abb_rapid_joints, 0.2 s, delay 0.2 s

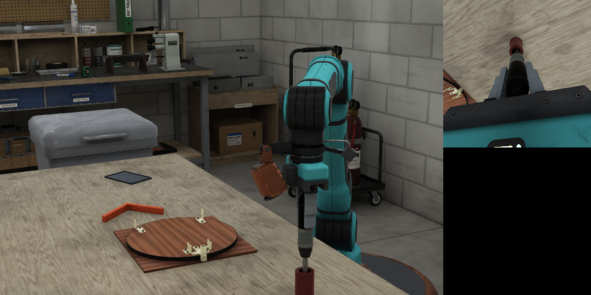R joints -52 23 69 0 87 62, 571 660 204, 1 1 -100, 17 99 1, 31. Camera 1221 1724 644, -39 -89 -23, -91 41 -2
MoveAbsJ [-52.1,23.4,68.7,0.4,87.4,61.8], vmax, fine, tool0;
g_MoveTo 30.7;

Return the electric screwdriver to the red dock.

MoveAbsJ [-52.1,23.3,73.2,0.3,83.0,61.8], vmax, fine, tool0;
g_MoveTo 20.5;
